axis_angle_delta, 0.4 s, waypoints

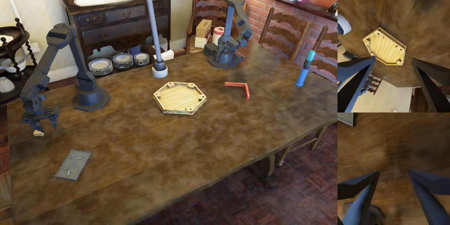R 285 -710 834, -5 8 -100, -25 -97 -6, 51. L 344 210 948, -10 -57 -81, 88 32 -34, 66. Camera 1238 -594 1619, -66 35 -66, 47 88 0

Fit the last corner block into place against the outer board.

right position: -6.1 -5.9 -2.7; rotation: -0.21 0.45 -0.87 11.1
left position: -3.4 9.1 0.5; rotation: 0.23 0.34 0.91 19.0
